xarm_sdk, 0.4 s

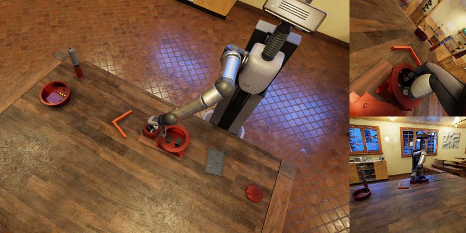R 513 -382 50, 7 -2 -100, 1 -100 2, 6, tips 13 26 104, 13 53 105, 5 36 60, -9 34 54. Base. Camera 1026 -94 1168, -50 -16 -85, -46 88 10
arm.set_servo_cartesian([513.1, -382.4, 50.4, 178.7, -3.9, 0.7])
arm.set_gripper_position(64)
arm.move_thumb(12.8, 26.0, 104.0)
arm.move_index(13.0, 53.3, 105.4)
arm.move_middle(5.3, 36.1, 60.0)
arm.move_ring(-8.6, 34.0, 53.7)
base.move(0.0, 0.0, 0.0)

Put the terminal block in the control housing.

arm.set_servo_cartesian([514.0, -382.5, 62.5, 178.7, -3.9, 0.7])
arm.set_gripper_position(107)
arm.move_thumb(12.6, 22.0, 104.9)
arm.move_index(12.8, 52.8, 105.3)
arm.move_middle(4.7, 36.9, 60.7)
arm.move_ring(-8.6, 34.0, 53.8)
base.move(0.0, 0.2, 0.0)
